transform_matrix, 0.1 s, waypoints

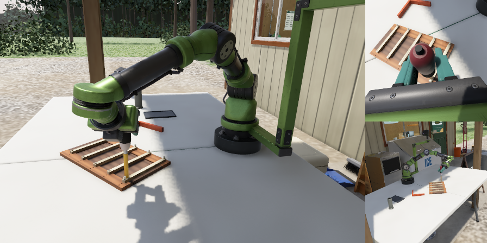R 391 182 155, -23 -81 -54, -96 28 0, 35. Camera 393 787 382, -22 -92 -33, -97 22 2
matrix: -0.153 -0.960 -0.234 0.391 -0.523 0.279 -0.805 0.182 0.839 -0.001 -0.545 0.155; gripper: 0.035

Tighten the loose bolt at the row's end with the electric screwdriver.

matrix: -0.152 -0.960 -0.237 0.392 -0.524 0.281 -0.804 0.181 0.838 0.002 -0.545 0.155; gripper: 0.025
